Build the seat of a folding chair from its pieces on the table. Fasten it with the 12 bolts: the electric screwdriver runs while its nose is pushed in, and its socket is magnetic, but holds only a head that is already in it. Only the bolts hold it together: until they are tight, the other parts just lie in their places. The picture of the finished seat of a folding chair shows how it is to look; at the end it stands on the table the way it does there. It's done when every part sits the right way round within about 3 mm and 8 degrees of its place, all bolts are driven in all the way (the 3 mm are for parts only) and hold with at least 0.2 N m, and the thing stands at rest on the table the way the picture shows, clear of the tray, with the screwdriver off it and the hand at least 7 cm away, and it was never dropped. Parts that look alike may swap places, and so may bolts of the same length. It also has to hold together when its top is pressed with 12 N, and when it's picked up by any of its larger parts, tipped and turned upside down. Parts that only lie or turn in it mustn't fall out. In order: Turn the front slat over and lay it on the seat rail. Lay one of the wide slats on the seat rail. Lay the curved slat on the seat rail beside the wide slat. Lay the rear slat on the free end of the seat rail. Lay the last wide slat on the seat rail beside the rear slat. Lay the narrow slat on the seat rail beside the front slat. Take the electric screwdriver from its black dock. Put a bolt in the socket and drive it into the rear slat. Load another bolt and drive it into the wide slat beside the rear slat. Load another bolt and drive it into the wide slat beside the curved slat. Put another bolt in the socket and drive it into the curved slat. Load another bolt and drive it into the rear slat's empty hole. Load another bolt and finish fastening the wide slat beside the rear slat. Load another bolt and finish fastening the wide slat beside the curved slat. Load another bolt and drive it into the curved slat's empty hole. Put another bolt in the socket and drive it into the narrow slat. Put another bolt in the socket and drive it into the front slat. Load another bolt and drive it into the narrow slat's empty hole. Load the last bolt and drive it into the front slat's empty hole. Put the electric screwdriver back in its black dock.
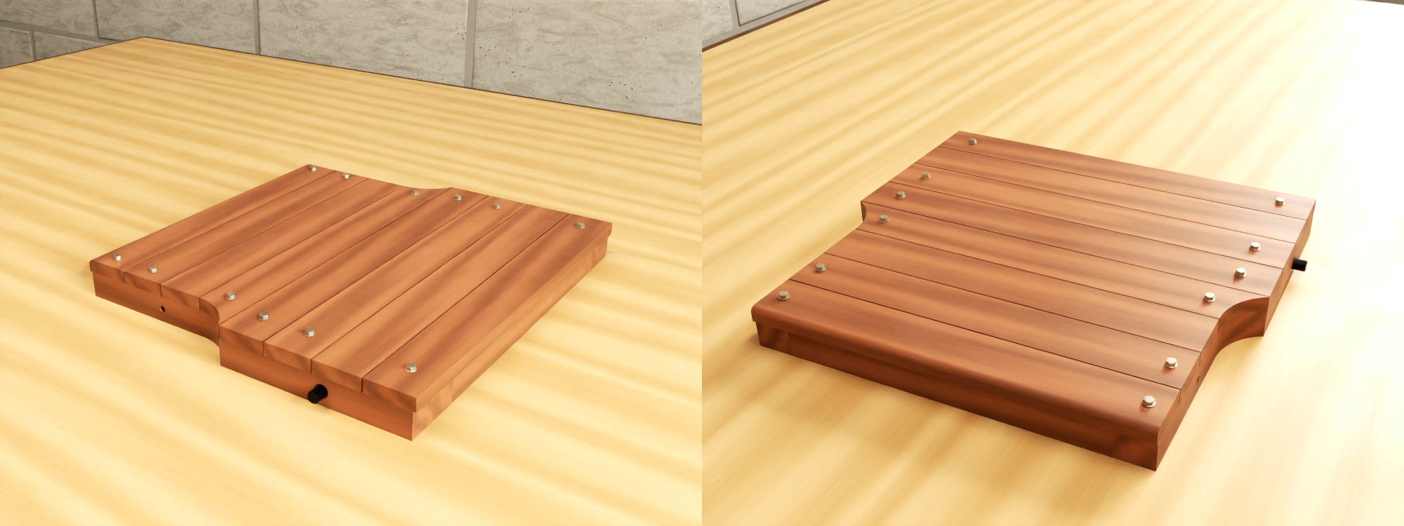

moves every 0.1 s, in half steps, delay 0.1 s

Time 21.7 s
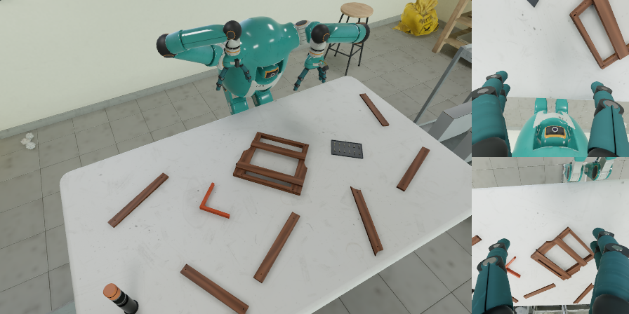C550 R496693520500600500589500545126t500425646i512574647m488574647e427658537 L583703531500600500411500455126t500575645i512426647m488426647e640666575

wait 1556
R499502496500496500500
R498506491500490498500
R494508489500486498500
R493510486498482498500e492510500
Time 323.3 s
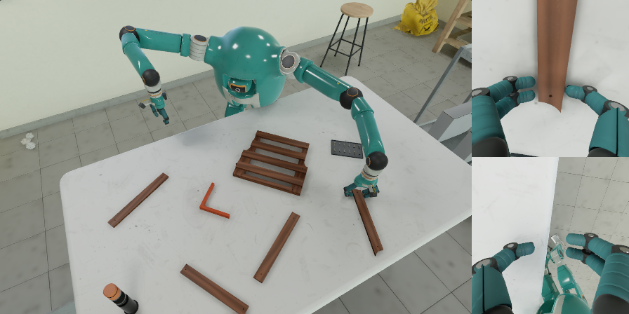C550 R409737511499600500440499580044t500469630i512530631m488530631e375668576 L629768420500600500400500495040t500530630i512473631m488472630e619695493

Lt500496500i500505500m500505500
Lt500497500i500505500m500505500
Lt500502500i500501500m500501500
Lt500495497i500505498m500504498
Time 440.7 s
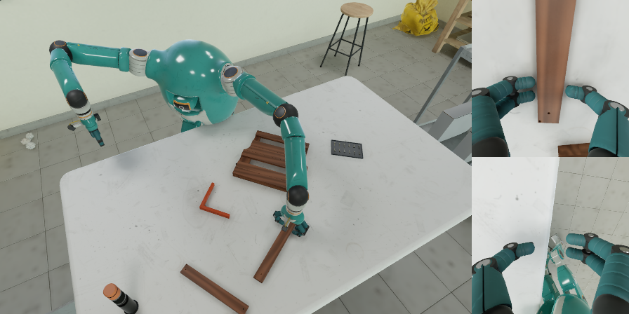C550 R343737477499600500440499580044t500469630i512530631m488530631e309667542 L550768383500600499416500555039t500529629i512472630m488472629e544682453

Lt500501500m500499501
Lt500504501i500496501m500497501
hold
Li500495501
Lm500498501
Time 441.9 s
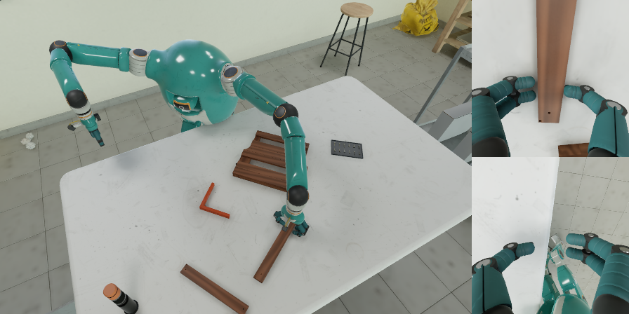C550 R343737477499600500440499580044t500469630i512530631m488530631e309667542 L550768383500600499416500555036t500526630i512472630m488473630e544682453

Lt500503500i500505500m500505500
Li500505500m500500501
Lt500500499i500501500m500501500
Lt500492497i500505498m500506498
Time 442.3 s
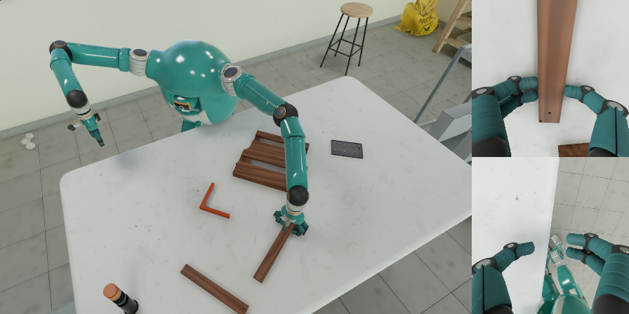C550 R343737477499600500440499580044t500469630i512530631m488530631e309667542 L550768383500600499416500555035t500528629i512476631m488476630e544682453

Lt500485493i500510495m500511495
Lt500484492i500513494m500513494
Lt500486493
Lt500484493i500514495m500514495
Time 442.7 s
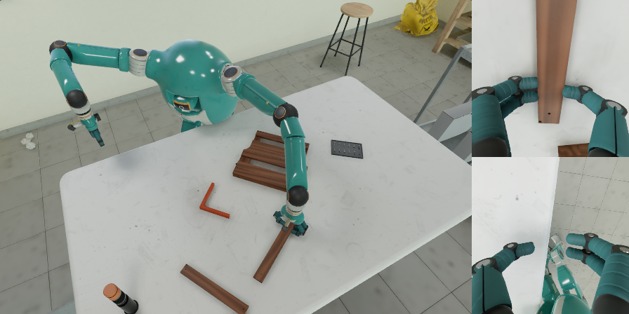C550 R343737477499600500440499580044t500469630i512530631m488530631e309667542 L550768383500600499416500555030t500525628i512477629m488477629e544683453

hold
hold
hold
L500496498
L500490498
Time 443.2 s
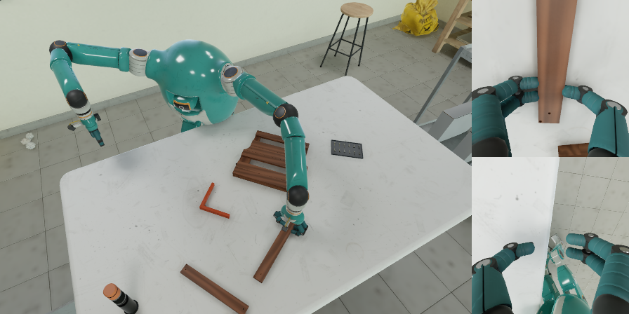C550 R343737477499600500440499580044t500469630i512530631m488530631e309667542 L550768383500600500416500555030t500525629i512478630m488478630e544682452

L500480498
L502472498
L502462500
L502454502500498500500
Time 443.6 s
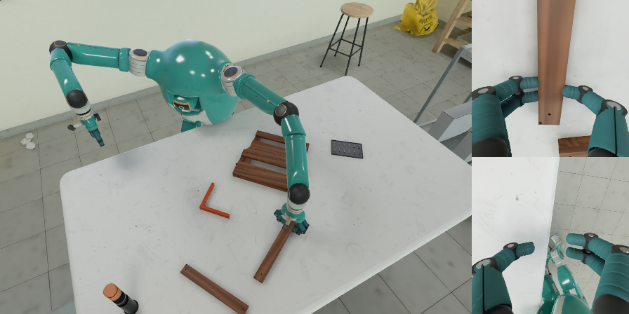C550 R343737477499600500440499580044t500469630i512530631m488530631e309667542 L550764383500600500416500555030t500525629i512478630m488478630e545681453

L498446502e504470509
L489440504502494502500
L474434507505488507500
L461432510508482512500
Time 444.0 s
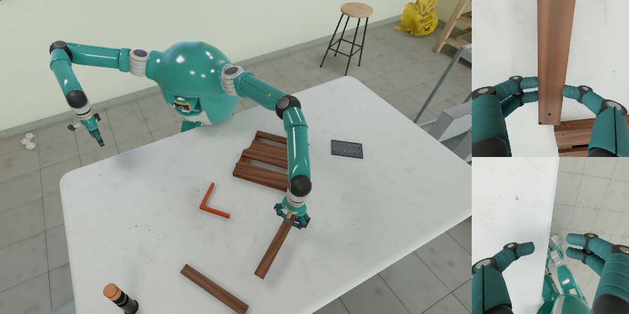C550 R343737477499600500440499580044t500469630i512530631m488530631e309667542 L549751383499600500414499552030t500525629i512478630m488478630e546675455

L446432513509474514500
L439430516511468515500
L433428518513466517500
L428430521514464519500
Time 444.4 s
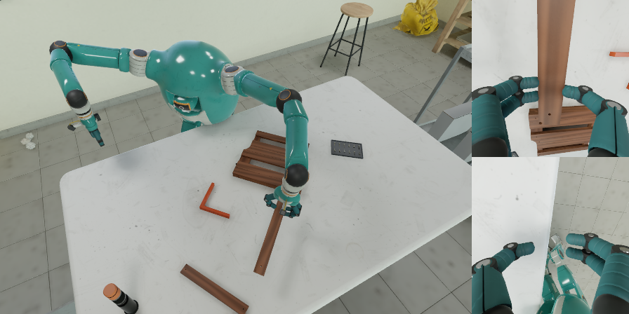C550 R343737477499600500440499580044t500469630i512530631m488530631e309667542 L535734387485599507406484530030t500525629i512478630m488478630e546668457

L427436523515464517500e498474508
L425440525517464516500
L421442524521462517500
L421446524523462517500
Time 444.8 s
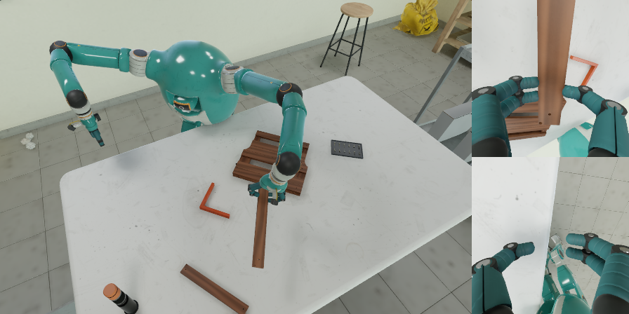C550 R343737477499600500440499580044t500469630i512530631m488530631e309667542 L518721392471595513404470500030t500525629i512478630m488478630e546664459

L419448523523462517500
L419450523525462518500
L419450525527462516500i500514493e494484501
R502500498500502498500t500499500i500501500m500501500 L421454526530464515500
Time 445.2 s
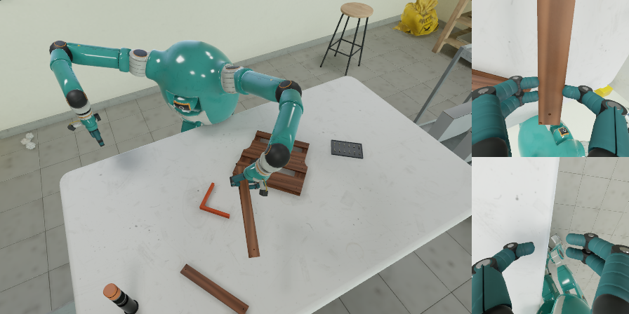C550 R343737477499600500440499580044t500469630i512530631m488530631e309667542 L500710398455587519413462467030t500525629i512478630m488478630e545661459

R511496496498508491500 L415458525532464515500
R522494494498518483500i500501500 L413464522533464515500
R532488493496530472500 L413464524535464516500m500513495
R543484489495540464500 L413468526538466514500e488490497
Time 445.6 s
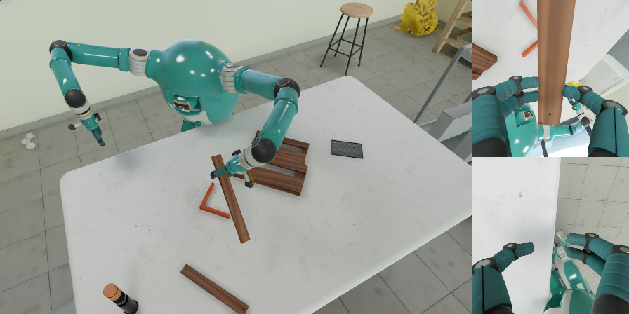C550 R348736475512599498452507587045t500468630i512530631m488531631e309667543 L481701403440576525431466437030t500525629i512478630m488478630e543659458

R554482485498548454500 L412474528540466513500
R561482483501554447500 L410476530542468513500
R563484483506554444500 L410482530545470512500
R565488483511550441500 L407490531545472512500t500483492
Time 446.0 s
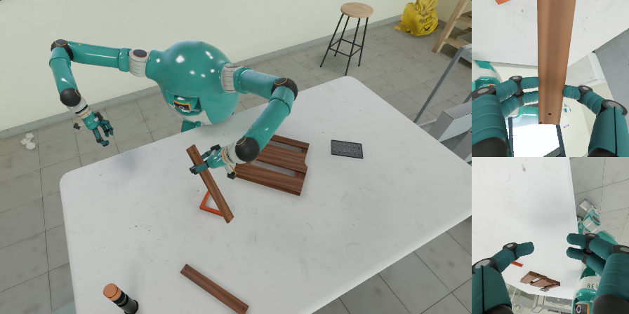C550 R359732472540591489487517598046t500468630i512530631m488531631e308668546 L464696409428563530448481416030t500525629i512478630m488478630e541658457

R563492481513548439500 L405494533546472512500e484498488
R563496481517546438500 L405496531549474511500
R565500481524542438500 L405500531551478509500
R568504480528536436500 L406508529551480509500
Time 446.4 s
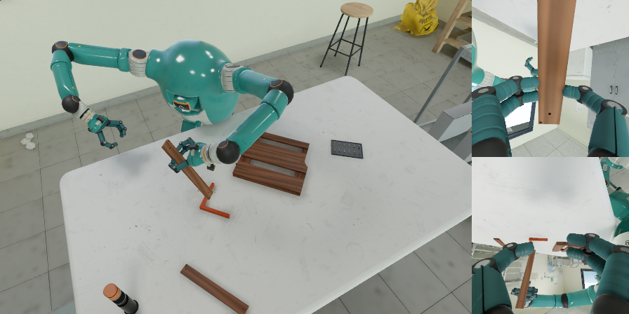C550 R376730467573564478531497595046t500468630i512531631m488531631e307672547 L440694417417542535468515406030t500525629i512478630m488478630e535659453

R568506480528532435500 L407512525551482509500
R565510481530528435500e497544465 L409518521551484509500e457520470
R565512483535522434500 L407522523551486509500
R565512481534516436500 L411526524551488509500
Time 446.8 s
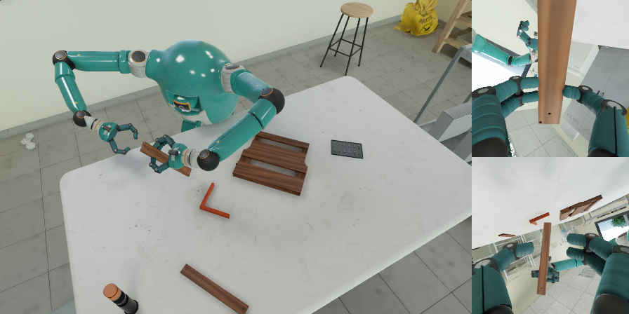C550 R391731463591530472539458582046t500468630i512531631m488531631e306681539 L419697422410522538477548416030t500525629i512478630m488478630e526664447

R557512484531512443500 L422526522545492508500
R546510487525508452500 L439522517536494506500
R533506491518506465500 L456514513523494505500
R520504494511504480500 L472508508516496503500e481512492
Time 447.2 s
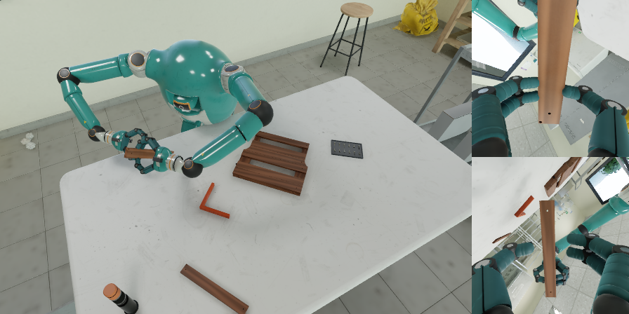C550 R401733460595502469524432569046t500468630i512531631m488531631e308696532 L405701426408508537478569431030t500525629i512478630m488478630e519671442

R509502498506502491500 L487504505
hold
hold
hold
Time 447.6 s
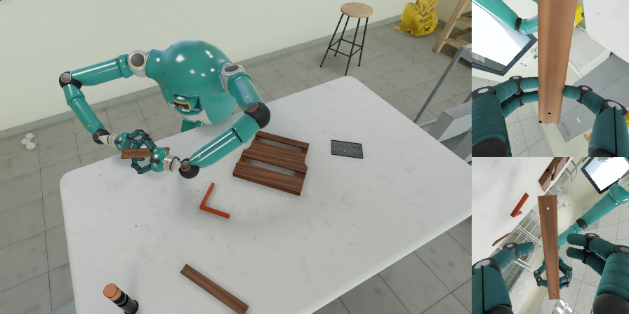C550 R402733460595499469522429567046t500468630i512531631m488531631e308698532 L404702426407506537478571433030t500525629i512478630m488478630e517672441

hold
hold
hold
hold
hold
hold
Lt500483491
hold
hold
hold
hold
hold
hold
hold
Li500513494
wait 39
R506500499
R513502497
R524502493498502500500
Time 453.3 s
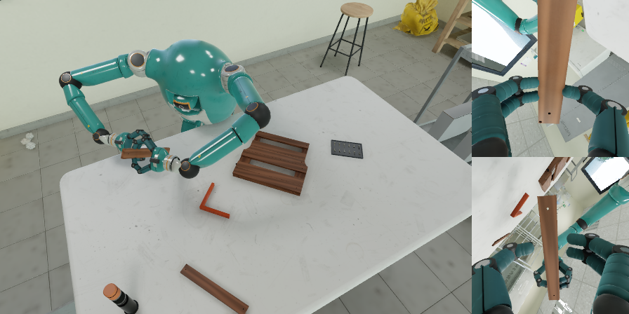C550 R403733459595500469522429567046t500468630i512531631m488531631e308698531 L404702426407506537478571433030t500525629i512478630m488478630e517672441

R531502488498504498500
R539502488498506498500
R542502487498506498500
R539500488498504498500e511524476
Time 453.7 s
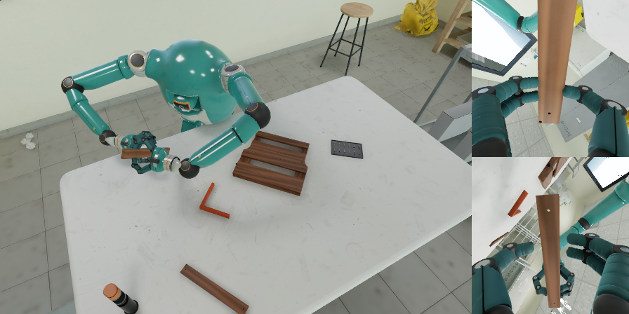C550 R410733457594498466523430567046t500468630i512531631m488531631e310702528 L404702426407506537478571433030t500525629i512478630m488478630e517672441

R536500487
R529500490
R520498492 L500496500
R513500497
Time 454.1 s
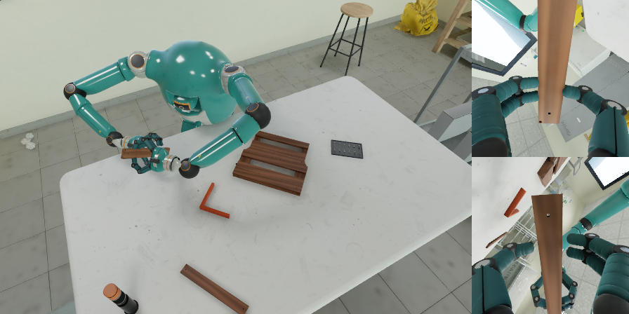C550 R418733454594497465523430567046t500468630i512531631m488531631e313707523 L404702426407506537478571433030t500525629i512478630m488478630e518672441

R509500498
hold
hold
Rt500504500i500497500m500497500
Rt500507500i500495500m500495500
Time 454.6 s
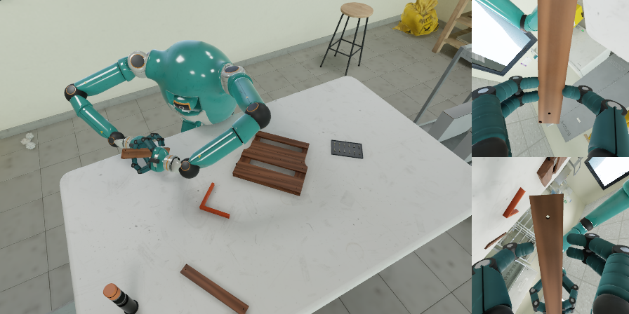C550 R419733454593497465523430567045t500468630i512530631m488531631e313708522 L404702426407506537478571433030t500525629i512478630m488478630e518672441

Ri500495500m500495500
Ri500495500m500495500
Rt500502500i500495500m500495500
Rt500497500i500498500m500495500
Rt500503497i500497498m500496498
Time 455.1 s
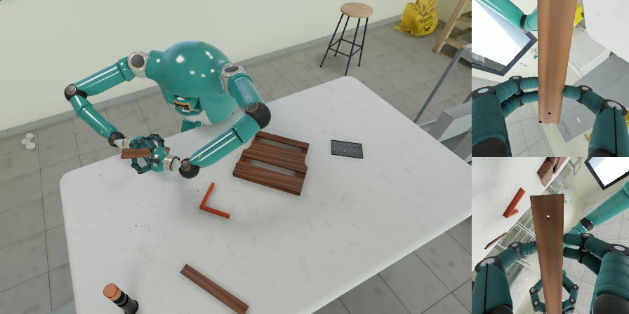C550 R419733454593497465523430567034t500473630i512524631m488524631e313708522 L404702426407506537478571433030t500525629i512478630m488478630e518672441

Rt500510494i500492496m500492496 Lm500513495
Rt500517492i500487494m500488494
hold
Rt500516493i500486495m500486494
Rt500516493
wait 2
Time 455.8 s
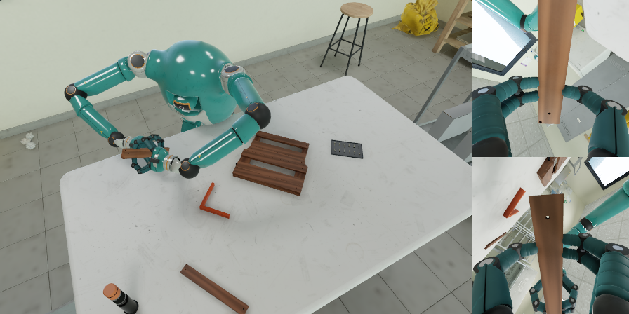C550 R419733454593497465523430567030t500475629i512522630m488522630e313708522 L404702426407506537478571433030t500525629i512478630m488478630e517672441

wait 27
Lt500483490
hold
hold
hold
hold
hold
hold
hold
hold
Lt500484492i500512495m500512496
Lt500492496i500506498m500506498
Lt500501500i500501500m500501500
Lt500502500i500499500m500499500
Lt500502500i500497500m500497500
Lt500503500i500496500m500496500
Lt500506500i500493500m500493500
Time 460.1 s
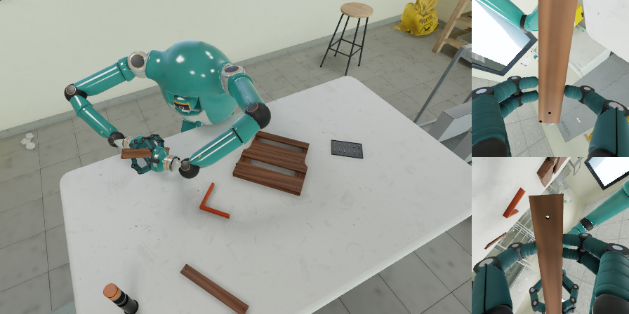C550 R419733454593497465523430567030t500475629i512522630m488522630e313708522 L404702426407506537478571433035t500528629i512475631m488475631e517672441

Lt500505500
Lt500502500
Ri500486494
hold
hold
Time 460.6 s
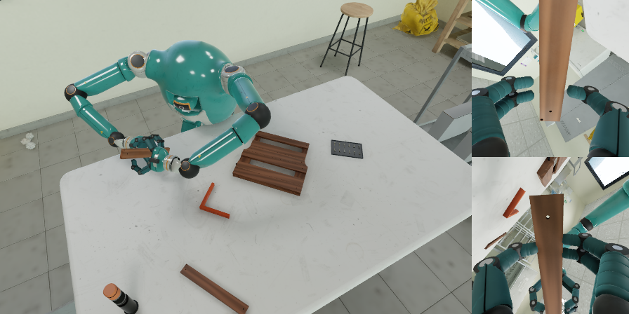C550 R419733454593497465523430567030t500475629i512522630m488522630e313708522 L404702426407506537478571433046t500532629i512469631m488469631e517672441

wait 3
L506500499
L513500495
L524500491
L536498485
R500494500 L550500484495502497500e526486512
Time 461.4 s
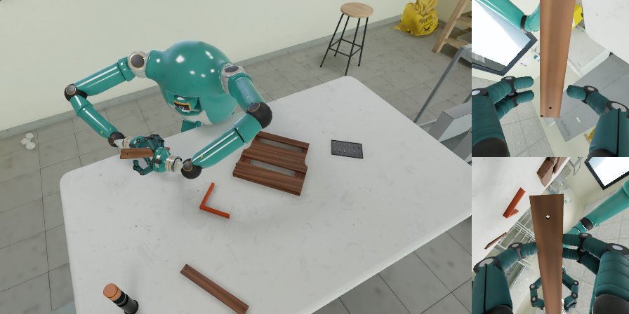C550 R419733454593497465523430567030t500475629i512522630m488522630e313708522 L406702425407506537478571433046t500532629i512469631m488469631e519672442

R500484500 L561504484483502494500
R500464500 L570512489468506489500
R500446500 L579524495453510482500
R500428498 L584530502440516477500
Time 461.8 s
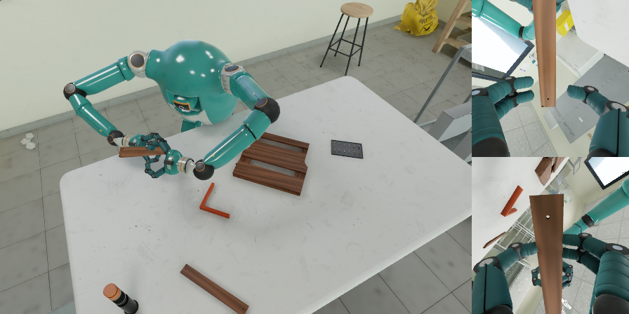C550 R419729454593497465523429567030t500475629i512522630m488522630e313706523 L419703422408515537480563425046t500532629i512469631m488469631e527669445

R500414498 L588538509430522473500e543456538
R500416498 L587540513427528470500
R498428500 L587542513429532468500
R498444500498500500500 L587542513433538467500
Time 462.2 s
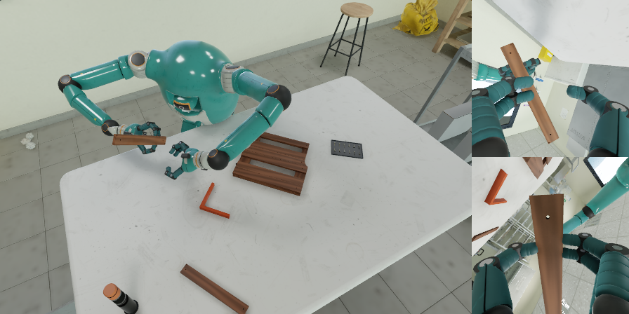C550 R419711454593497465523430567030t500475629i512522630m488522630e311693524 L441713424423554533473518406046t500532629i512469631m488469631e539659455

R500460500 L585544512436544464500
R500476502 L584544510441548463500
R500490502 L584544510445552460500e522496519
L585546512452556457500
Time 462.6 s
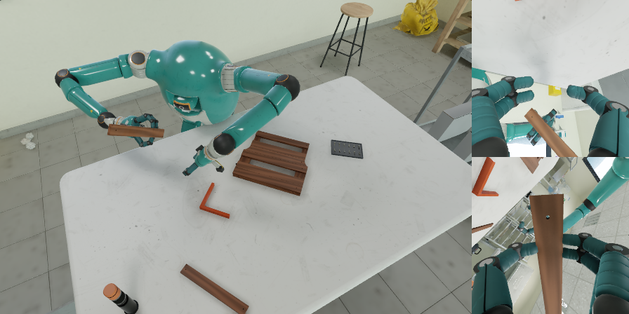C550 R418703454593497464523430567030t500475629i512522630m488522630e310690524 L460723426450584521443487419046t500532629i512469631m488469631e545656461

L585548512456558456500e516506512
L578546511464556457500
L565538510472550461500
L552530507480540469500
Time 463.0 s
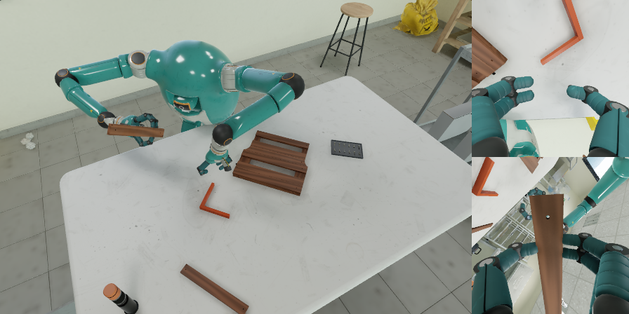C550 R419703454593497465523430567030t500475629i512522630m488522630e310690524 L478734428485599507412490454046t500532629i512469631m488469631e548657464

L536522506487528477500
L520512504493516486500e503510497
L506504501
L502502500
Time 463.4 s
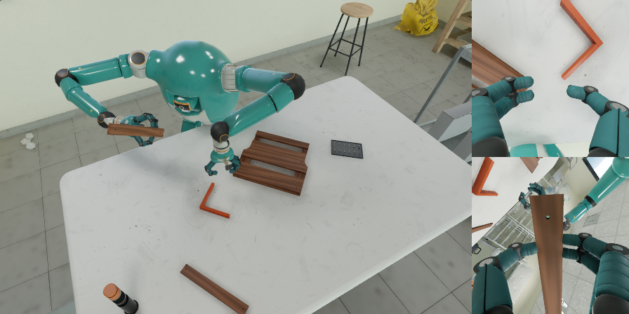C550 R419703454593496465523430568030t500475629i512522630m488522630e310690524 L485737429500600499404500471046t500532629i512469631m488469631e549659463

hold
hold
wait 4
B500499503
B500497509
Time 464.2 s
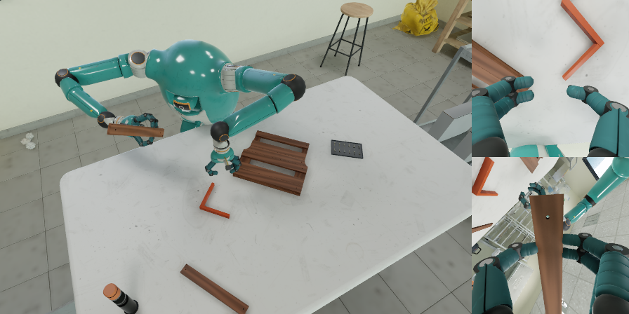C550 R419703454593497465523430567030t500475629i512522630m488522630e310690524 L485738429500600500404500471046t500532629i512469631m488469631e549659463

L500500500 B500495517
B500493524
B500491530
B500489536
